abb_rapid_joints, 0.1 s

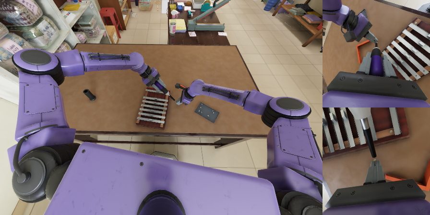R joints 84 26 68 82 -64 -53 156, 530 -31 42, 2 38 -92, 100 -6 0, 2. L joints 106 40 54 91 -22 -51 63, 538 91 169, -1 -63 -78, -51 67 -54, 31. Torso joints 765. Base. Camera 115 12 702, 47 9 -88, 19 -98 0
T_ROB_R: MoveAbsJ [83.7,26.3,67.9,82.4,-63.6,-53.3,156.2], vmax, fine, tool0;
T_ROB_R: g_MoveTo 1.6;
T_ROB_L: MoveAbsJ [105.7,40.5,54.3,91.2,-22.0,-51.3,62.6], vmax, fine, tool0;
T_ROB_L: g_MoveTo 31.0;
Set_torso [765.0];
Set_base [0.0,0.0,0.0];

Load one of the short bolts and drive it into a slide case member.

T_ROB_R: MoveAbsJ [84.7,25.6,68.0,82.5,-62.9,-53.9,157.2], vmax, fine, tool0;
T_ROB_R: g_MoveTo 0.2;
T_ROB_L: MoveAbsJ [105.8,40.6,54.3,91.3,-21.9,-51.3,62.5], vmax, fine, tool0;
T_ROB_L: g_MoveTo 20.9;
